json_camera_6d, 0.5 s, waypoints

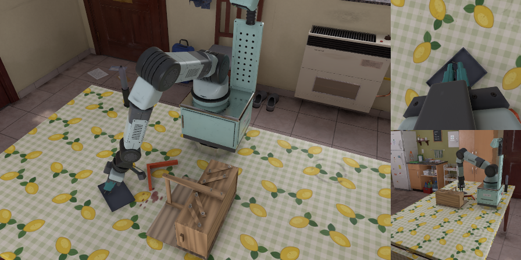R -335 215 1206, -49 66 57, -1 -65 76, 11. Camera 1735, -2 -76 -64
{"arm": {"position": [-0.335, 0.215, 1.206], "rotation": [-0.872, -0.364, -0.327, -0.012, -0.653, 0.757], "gripper": 0.011}}

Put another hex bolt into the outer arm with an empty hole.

{"arm": {"position": [-0.333, 0.219, 1.202], "rotation": [-0.756, -0.128, -0.642, -0.484, -0.551, 0.680], "gripper": 0.016}}
